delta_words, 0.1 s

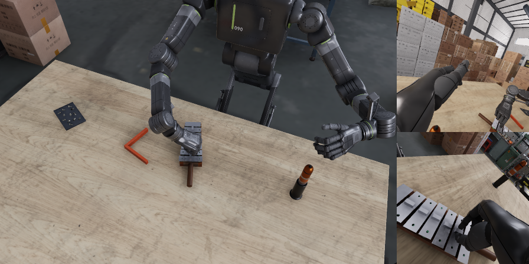R -19 1025 750, -1 100 6, 100 1 -4, 1, tips 15 35 124, 16 57 126, 6 44 66, -10 42 59, -21 41 53. L 373 774 622, -88 40 26, 42 37 83, 0, tips 65 -95 80, 23 -80 105, 5 -84 111, -13 -78 105, -32 -69 91. Base. Camera 1083, 1 77 64, 100 -1 0

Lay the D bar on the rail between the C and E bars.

R right 0 open 5t500497500i499504500m500500500r500500501l500499501 L right 0 tipaway 0t500500500i500500500m500500500r500500500l499500500
